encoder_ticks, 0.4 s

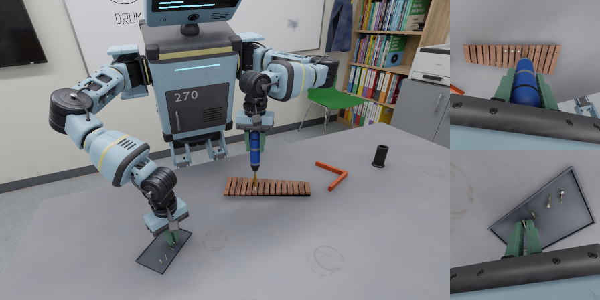R joints 108 30 -121 81 92 -57 -151, 534 -215 15, 0 0 -100, 38 -92 0, 7. L joints 105 31 -85 111 86 -94 45, 433 101 204, -1 0 -100, -57 -82 0, 34. Torso joints 448. Base. Camera 1058 -186 585, -84 25 -49, 32 95 -7
3279,2390,668,2971,3097,1401,327,7,3247,2399,1083,3311,3023,982,2560,34,448,0,0,2048

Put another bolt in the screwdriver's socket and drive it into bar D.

3278,2391,668,2971,3097,1400,327,0,3247,2400,1084,3317,3023,981,2564,20,448,0,0,2048
